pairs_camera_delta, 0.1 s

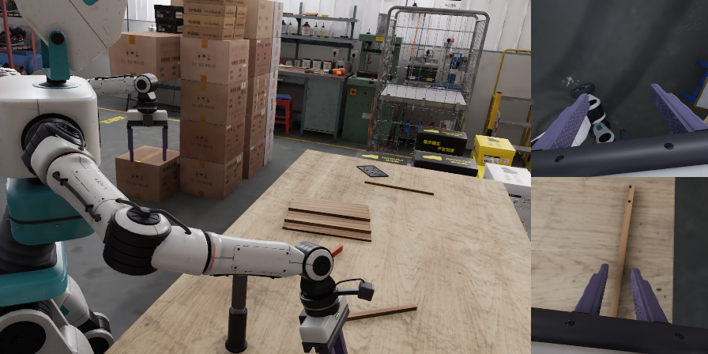R 143 393 823, 24 95 19, -43 28 -86, 36. L -413 -69 1552, -7 94 34, 96 -4 29, 100. Base. Camera 678, 7 -94 -35

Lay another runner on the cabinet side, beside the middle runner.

R: position x=+0 y=+5 z=+2 | L: position x=+0 y=+0 z=+0
